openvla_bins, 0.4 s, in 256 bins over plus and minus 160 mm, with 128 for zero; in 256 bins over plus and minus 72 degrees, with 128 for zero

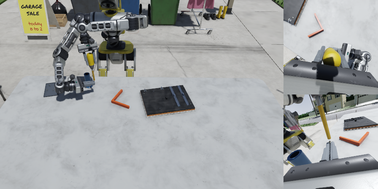R -324 -76 1414, 90 -15 41, 42 60 -68, 2. L -309 -195 1304, 15 92 37, -91 28 -31, 37. Base. Camera 978, 0 -75 -66

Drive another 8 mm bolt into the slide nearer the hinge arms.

128 128 128 128 128 128 0 127 135 134 128 128 128 64 128 128 128
